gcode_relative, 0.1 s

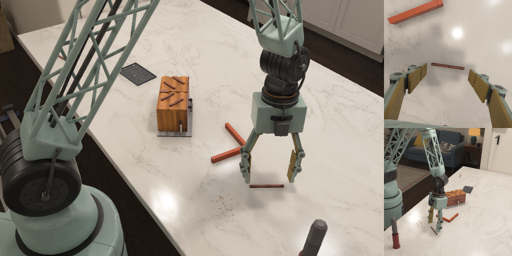R 348 -449 53, -12 -4 -99, 28 -96 1, 111. Base. Camera -384 -426 822, 73 20 -65, 26 -97 0

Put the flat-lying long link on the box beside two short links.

G91 G1 X-0.5 Y-1.0 Z-2.1 A0.2 B-1.6 C-0.2 S110.6
